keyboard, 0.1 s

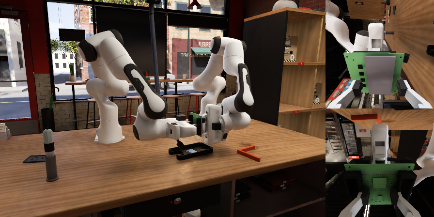R 143 269 1014, 93 -2 38, -38 0 93, 36. L 184 279 1032, -93 0 -37, 0 100 -1, 60. Camera 451, 0 18 98, 100 0 0

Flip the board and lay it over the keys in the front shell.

R> a4 f1 k4 z6 L> d12 w5
